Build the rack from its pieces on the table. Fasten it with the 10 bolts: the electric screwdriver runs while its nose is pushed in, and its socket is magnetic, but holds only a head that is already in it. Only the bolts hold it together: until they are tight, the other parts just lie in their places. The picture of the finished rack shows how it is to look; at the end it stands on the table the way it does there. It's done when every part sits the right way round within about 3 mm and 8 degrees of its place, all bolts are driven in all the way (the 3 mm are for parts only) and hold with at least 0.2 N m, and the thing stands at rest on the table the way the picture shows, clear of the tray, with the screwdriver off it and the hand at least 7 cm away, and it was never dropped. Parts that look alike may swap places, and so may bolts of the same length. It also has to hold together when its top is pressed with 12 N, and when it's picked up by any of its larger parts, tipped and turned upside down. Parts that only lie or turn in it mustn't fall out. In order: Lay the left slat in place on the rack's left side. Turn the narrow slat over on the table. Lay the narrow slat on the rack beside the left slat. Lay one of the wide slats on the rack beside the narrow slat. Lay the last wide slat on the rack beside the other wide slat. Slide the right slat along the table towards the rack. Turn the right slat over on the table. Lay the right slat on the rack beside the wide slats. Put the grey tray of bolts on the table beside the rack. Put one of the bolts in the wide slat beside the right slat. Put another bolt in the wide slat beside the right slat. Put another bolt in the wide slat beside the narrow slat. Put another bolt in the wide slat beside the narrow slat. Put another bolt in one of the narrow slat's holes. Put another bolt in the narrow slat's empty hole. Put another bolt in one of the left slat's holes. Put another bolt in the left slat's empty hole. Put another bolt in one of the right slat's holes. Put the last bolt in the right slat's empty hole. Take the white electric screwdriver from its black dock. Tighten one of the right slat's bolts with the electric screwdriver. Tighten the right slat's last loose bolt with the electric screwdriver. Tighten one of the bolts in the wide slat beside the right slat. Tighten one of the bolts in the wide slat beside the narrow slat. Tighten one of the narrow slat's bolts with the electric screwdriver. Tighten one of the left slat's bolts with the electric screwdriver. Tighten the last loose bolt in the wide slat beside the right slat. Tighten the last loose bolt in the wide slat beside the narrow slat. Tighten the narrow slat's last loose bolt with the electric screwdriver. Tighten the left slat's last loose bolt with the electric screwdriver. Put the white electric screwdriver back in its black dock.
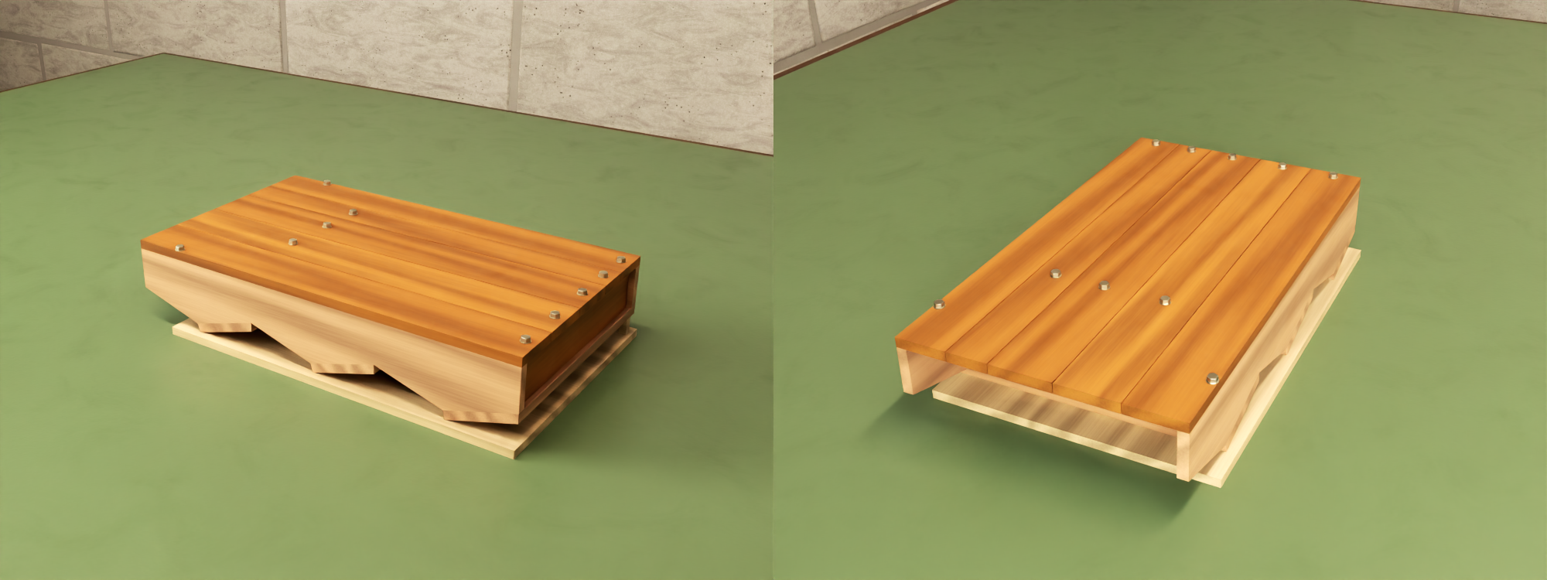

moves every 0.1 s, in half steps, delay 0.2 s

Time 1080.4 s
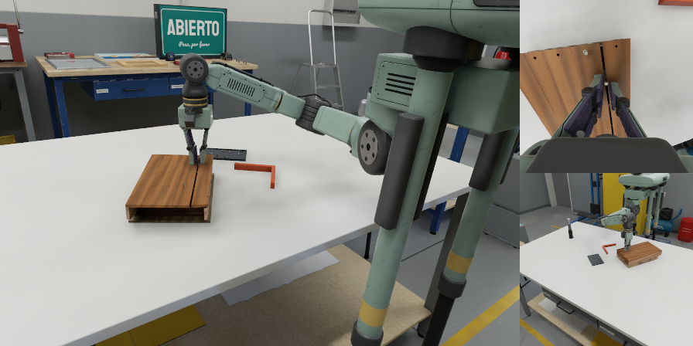C523 R461591488503600500600497496011e543561504

hold
hold
R500504500500500500496
hold
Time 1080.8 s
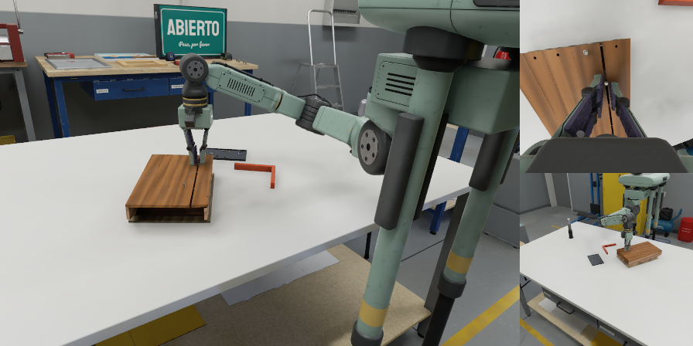C523 R461591488503600500600497496011e543561504

hold
R500502500
hold
hold
